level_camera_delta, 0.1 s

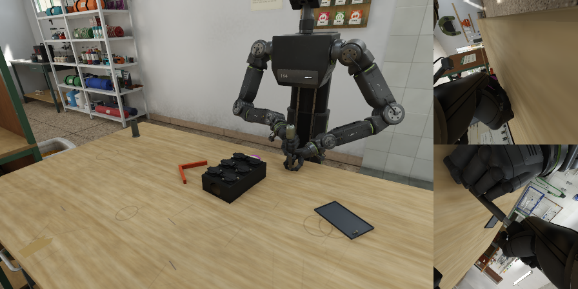R 251 463 889, -43 28 -86, 90 16 -40, 0, tips 29 54 86, 16 30 58, 4 26 62, -7 23 59, -18 23 58. L 285 572 943, -49 53 -69, 82 1 -58, 0, tips 15 -34 90, 16 -45 91, 6 -38 53, -9 -36 47, -18 -35 42. Base. Camera 577, -2 42 91, 100 5 0

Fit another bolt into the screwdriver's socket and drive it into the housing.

R502502501500500500500t499502499i501507489m500513487r498514486l499512479 L500500500t500494496i501505497r500500500l500500500 B500500500
